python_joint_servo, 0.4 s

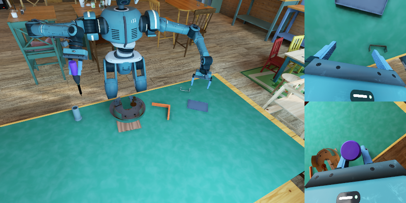R joints 108 72 -94 125 -111 87 -107, 462 -331 341, 54 -20 -82, -35 -94 0, 35. L joints 52 77 -70 85 -97 72 -25, 407 509 82, 0 0 -100, -54 -84 0, 110. Torso joints 418. Base. Camera 1347 -217 876, -70 26 -66, 30 95 6
right.servo_j([1.893, 1.259, -1.644, 2.186, -1.936, 1.523, -1.875])
right.gripper.move(0.035)
left.servo_j([0.908, 1.348, -1.227, 1.487, -1.686, 1.258, -0.437])
left.gripper.move(0.110)
torso.move(0.418)
base.move(0.000, 0.000, 0.000)

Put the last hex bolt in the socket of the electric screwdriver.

right.servo_j([1.895, 1.259, -1.643, 2.188, -1.936, 1.525, -1.874])
right.gripper.move(0.001)
left.servo_j([0.908, 1.347, -1.227, 1.486, -1.686, 1.257, -0.438])
base.move(-0.001, -0.063, 0.066)
